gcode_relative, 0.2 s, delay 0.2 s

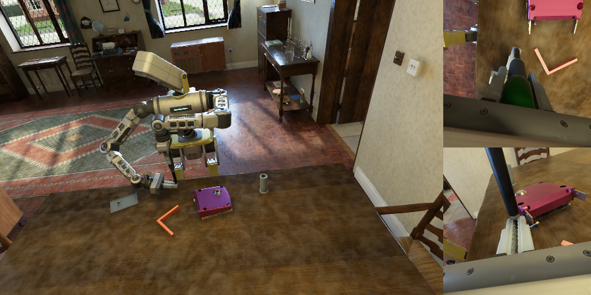R 367 -85 96, 15 97 -19, 99 -16 -1, 5. L 370 -77 274, -1 1 -100, 100 -8 -1, 34. Base. Camera 1372 162 987, -82 2 -57, 10 99 -11

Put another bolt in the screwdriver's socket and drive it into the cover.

T1 G91 G1 X0.3 Y0.1 Z2.1 A0.0 B0.0 C0.0 S4.4
T2 G91 G1 X-0.1 Y-0.4 Z-0.7 A0.2 B-0.3 C0.0 S24.2
